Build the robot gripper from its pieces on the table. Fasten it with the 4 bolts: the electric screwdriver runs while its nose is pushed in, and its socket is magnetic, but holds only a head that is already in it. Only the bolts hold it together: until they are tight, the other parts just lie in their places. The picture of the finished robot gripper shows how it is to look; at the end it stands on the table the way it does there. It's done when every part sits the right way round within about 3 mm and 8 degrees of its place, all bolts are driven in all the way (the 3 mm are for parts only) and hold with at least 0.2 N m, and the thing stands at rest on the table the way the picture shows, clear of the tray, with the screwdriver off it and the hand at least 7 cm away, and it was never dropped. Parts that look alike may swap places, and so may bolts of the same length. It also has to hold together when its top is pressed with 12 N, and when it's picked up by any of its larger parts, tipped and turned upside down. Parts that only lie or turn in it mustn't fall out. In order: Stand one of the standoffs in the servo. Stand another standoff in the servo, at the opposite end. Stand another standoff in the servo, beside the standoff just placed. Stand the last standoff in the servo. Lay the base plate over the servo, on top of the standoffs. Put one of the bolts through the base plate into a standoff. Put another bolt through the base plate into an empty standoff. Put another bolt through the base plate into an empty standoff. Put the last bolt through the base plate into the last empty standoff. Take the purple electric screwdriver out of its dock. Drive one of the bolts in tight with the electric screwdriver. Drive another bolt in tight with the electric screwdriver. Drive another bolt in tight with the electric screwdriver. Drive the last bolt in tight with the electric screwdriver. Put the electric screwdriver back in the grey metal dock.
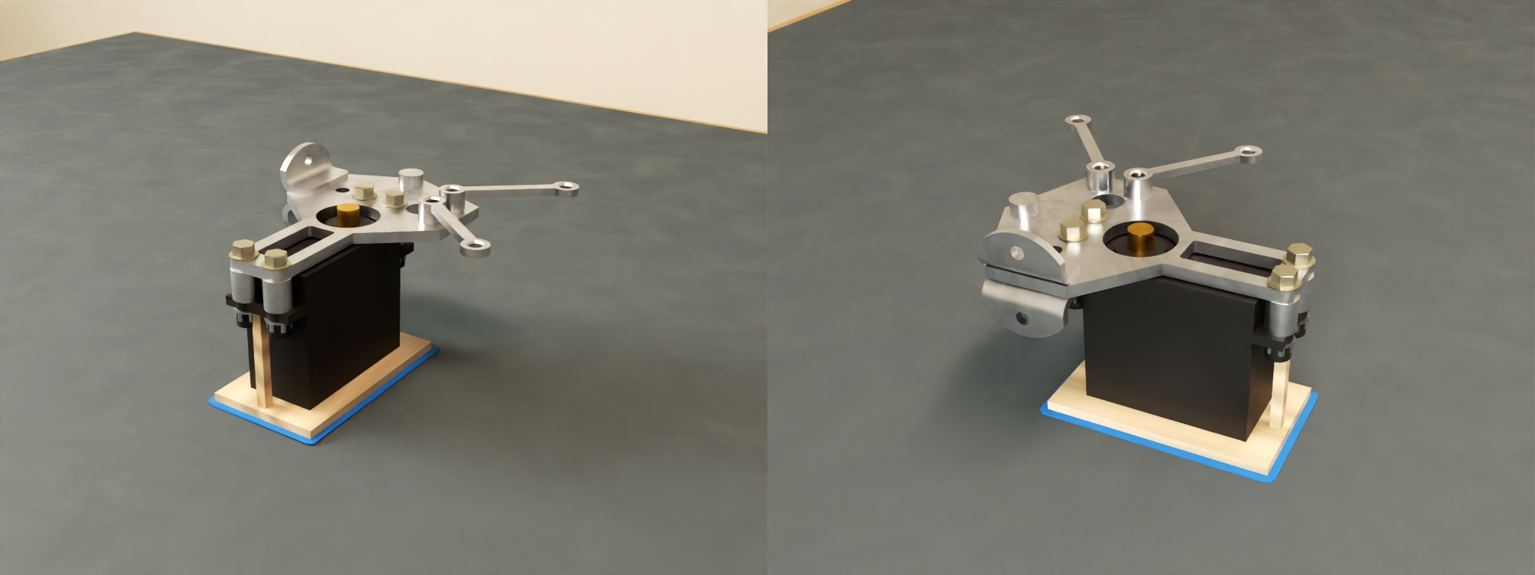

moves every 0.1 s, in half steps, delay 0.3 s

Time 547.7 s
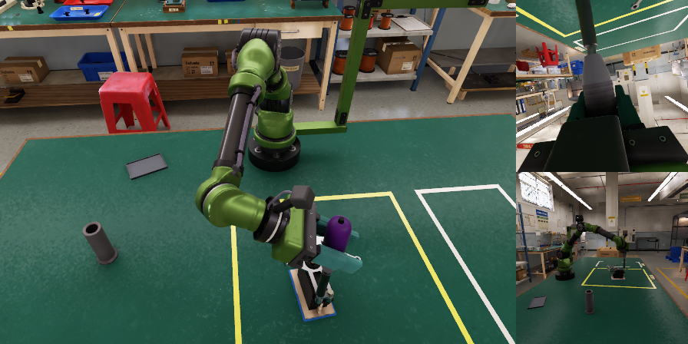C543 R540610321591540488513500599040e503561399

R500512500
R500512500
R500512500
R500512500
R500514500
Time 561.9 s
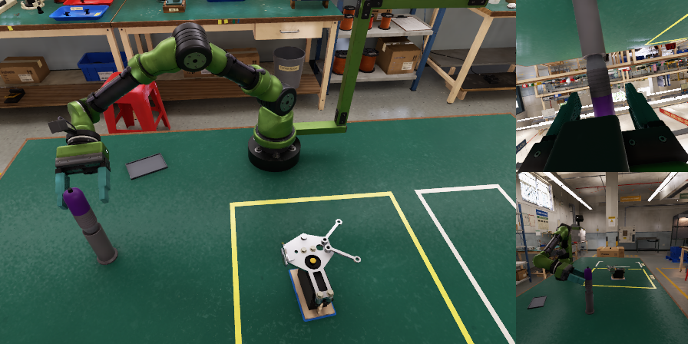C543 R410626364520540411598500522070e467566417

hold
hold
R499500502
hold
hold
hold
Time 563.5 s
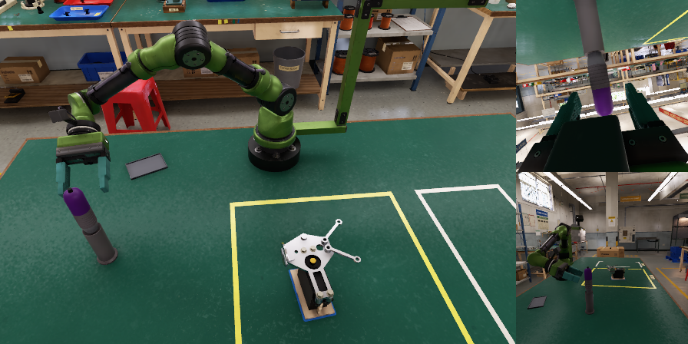C543 R410625366520540411598500522070e467566417

done
